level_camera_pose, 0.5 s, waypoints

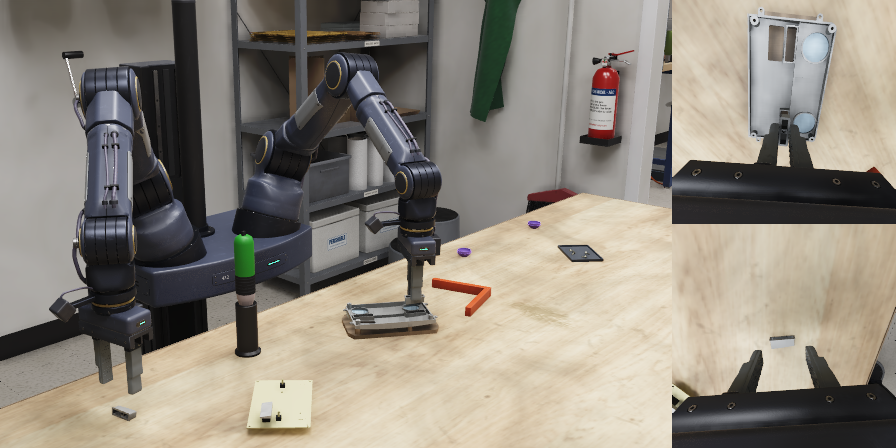R -334 582 1141, 0 100 0, -84 0 55, 53. L 151 577 1498, -1 100 1, -17 -1 98, 12. Base. Camera 644, 0 28 96, 100 0 0
R416645535500600500416500555053 L538644625499600501483499598012 B500500500

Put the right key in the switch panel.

L538648625499600499483501599000
